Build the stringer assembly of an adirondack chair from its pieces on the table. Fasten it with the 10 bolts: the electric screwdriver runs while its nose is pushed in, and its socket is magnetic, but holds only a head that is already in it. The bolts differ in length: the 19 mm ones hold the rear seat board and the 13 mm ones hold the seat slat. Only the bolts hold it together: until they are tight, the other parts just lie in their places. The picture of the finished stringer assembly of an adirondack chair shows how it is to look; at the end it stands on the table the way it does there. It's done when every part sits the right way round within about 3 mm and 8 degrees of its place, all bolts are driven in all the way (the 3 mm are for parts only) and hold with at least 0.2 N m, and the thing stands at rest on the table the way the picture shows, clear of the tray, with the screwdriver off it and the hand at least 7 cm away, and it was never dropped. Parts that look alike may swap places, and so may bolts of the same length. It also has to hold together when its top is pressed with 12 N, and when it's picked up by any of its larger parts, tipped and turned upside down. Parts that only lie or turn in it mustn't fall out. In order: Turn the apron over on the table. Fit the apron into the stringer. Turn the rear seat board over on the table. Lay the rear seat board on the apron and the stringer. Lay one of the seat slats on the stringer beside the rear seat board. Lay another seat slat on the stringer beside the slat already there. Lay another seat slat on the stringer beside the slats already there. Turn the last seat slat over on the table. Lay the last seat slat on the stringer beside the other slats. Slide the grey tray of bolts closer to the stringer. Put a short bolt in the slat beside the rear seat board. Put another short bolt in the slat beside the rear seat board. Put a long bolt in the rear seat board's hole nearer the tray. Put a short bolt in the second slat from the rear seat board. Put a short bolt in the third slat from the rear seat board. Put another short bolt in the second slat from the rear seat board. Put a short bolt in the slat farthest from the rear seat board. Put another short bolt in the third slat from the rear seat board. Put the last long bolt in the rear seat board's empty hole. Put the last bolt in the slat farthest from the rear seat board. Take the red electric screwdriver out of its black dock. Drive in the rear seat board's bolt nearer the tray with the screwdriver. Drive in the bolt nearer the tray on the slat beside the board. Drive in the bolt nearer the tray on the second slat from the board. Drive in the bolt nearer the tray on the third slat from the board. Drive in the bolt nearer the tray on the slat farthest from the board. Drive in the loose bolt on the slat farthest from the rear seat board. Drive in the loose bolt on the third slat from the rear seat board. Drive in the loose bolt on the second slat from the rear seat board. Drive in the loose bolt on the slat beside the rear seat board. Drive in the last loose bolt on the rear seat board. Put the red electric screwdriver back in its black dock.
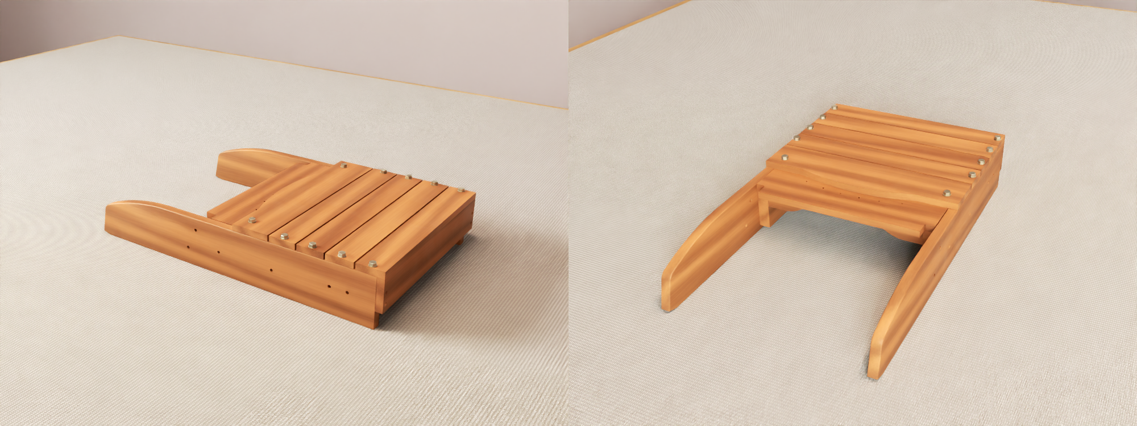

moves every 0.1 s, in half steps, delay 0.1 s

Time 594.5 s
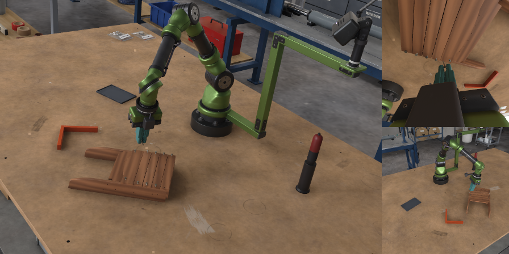C530 R479703570490598517413500450006e504612626

R504498464500462502500
R504498462502462502500
R508498461504464503500
R510498465503466505500
R505498479503480505500
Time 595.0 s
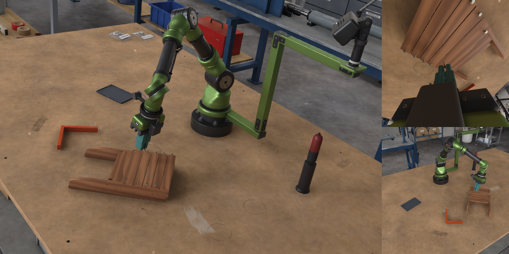C530 R481703560483597514436500423006e504615621

R501500492502494502500
hold
R500500500
hold
R503498494502496502500
R509498481506486511500
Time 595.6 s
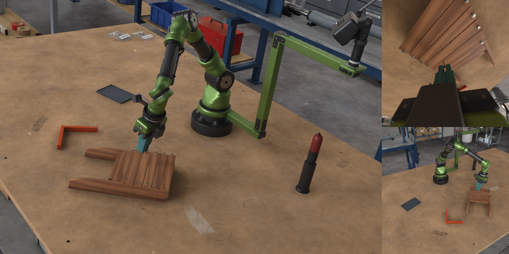C530 R481703558480597515441500419006e505615619

R513496468511478520500
R516494466516478525500
R517494468518480529500e528516452
R520494467515482531500
R520494465513484532500
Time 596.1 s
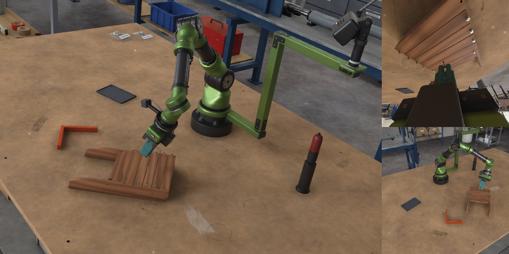C530 R485701550457588521456500410006e512619607

R521496467513486532500
R521498467513484532500
R521498469511484532500
R523496469509484534500
R521496469509484534500
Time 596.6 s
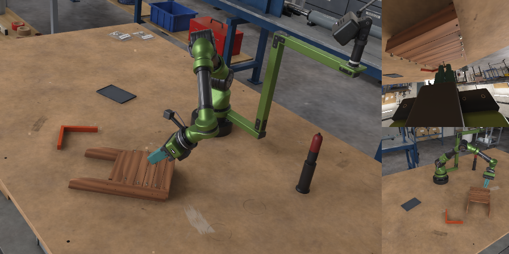C530 R491700541430568522470500405006e524624595

R521498469509484534500
R521500469509484534500
R523498469507484533500
R523498469505484535500
R523504471505486533500
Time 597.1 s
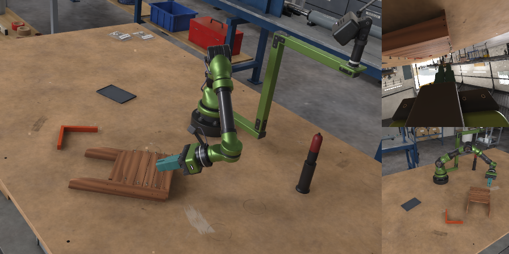C530 R497700532410541514485500401006e538632586

R520528475504488525500
R515544482502492514500
R507540493501496506500e505534483
R502526498500498502500
R500512500
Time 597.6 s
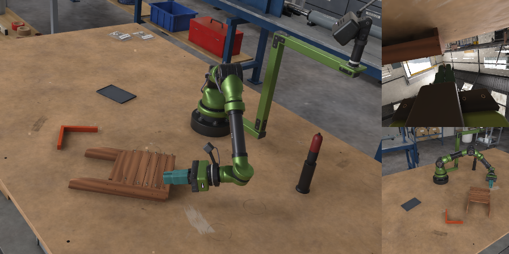C530 R501707528403525507492500400006e543642580

hold
hold
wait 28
R500502500
R500504502
R497506504
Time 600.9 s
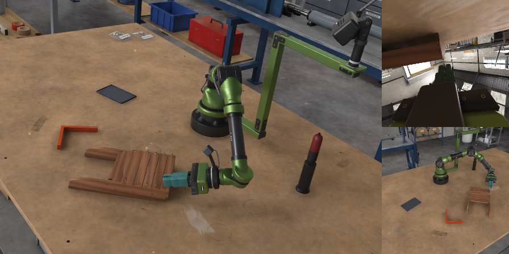C530 R501708528403525507493500400006e543642580

R497506504
R498506502
R500504500
R500504498
R502504498
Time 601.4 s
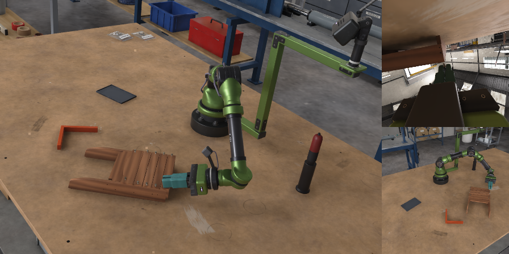C530 R501710528403525507492500400006e543643580

R502504500
hold
hold
hold
hold
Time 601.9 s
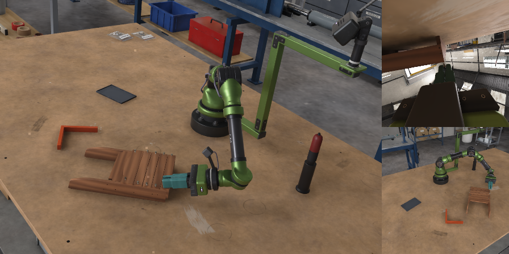C530 R501710528403524507492500400006e543643580

hold
hold
hold
hold
hold
hold
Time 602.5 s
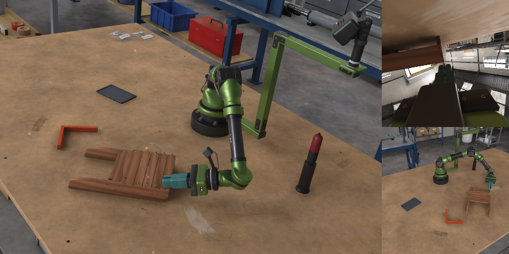C530 R501710528403524507492500400006e543643580

hold
R500504500
hold
R500504502
hold
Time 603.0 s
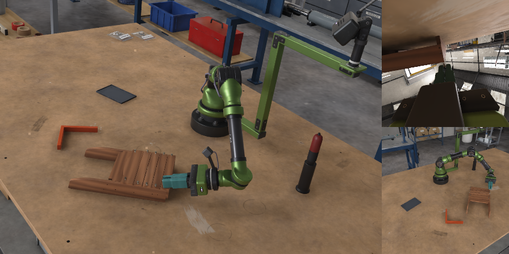C530 R501710528403525507493500400006e543643580

R497504504
hold
R496502501
R498500498
hold
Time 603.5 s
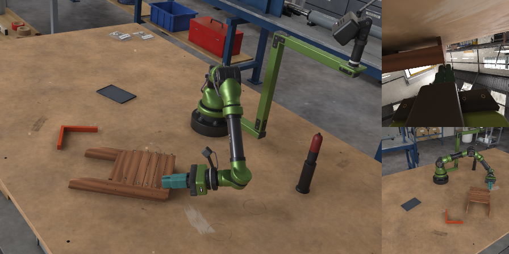C530 R500710528403525507493500400006e543643580

R501500496
R503500496
hold
R504500499
hold
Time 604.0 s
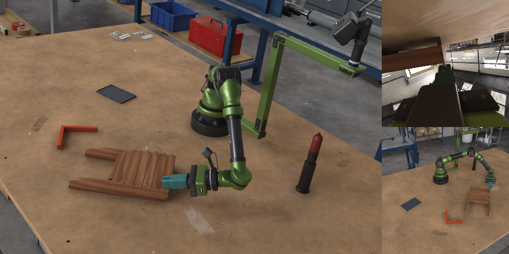C530 R500710528403525507492500400006e543643580

R504500501
hold
R502500502
R499500504
R497500504
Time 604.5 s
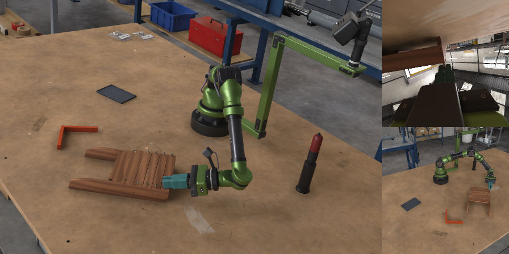C530 R501710528403525507493500400006e543643580

hold
R498502500
R498504500
R500504498
hold
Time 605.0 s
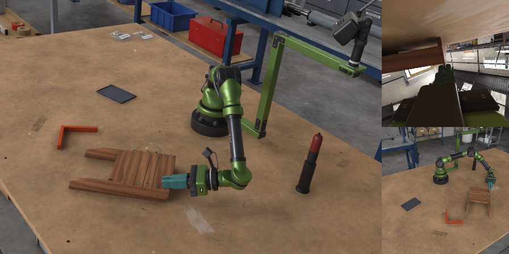C530 R501711528403525507493500400006e543644580

hold
R500500500
hold
hold
hold
